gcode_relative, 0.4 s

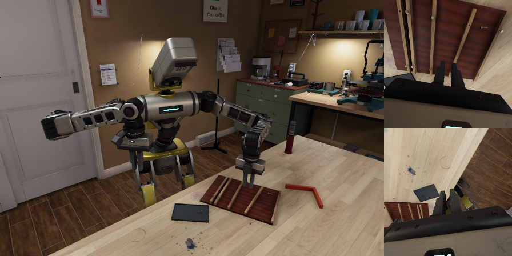R 386 -223 256, 0 0 -100, -57 -82 0, 11. L 436 223 92, 0 0 -100, 82 58 0, 15. Base. Camera 1121 -346 679, -85 38 -36, 41 91 0

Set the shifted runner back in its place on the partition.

T2 G91 G1 X13.8 Y30.0 Z-33.0 A0.0 B-0.2 C-2.4 S15.0
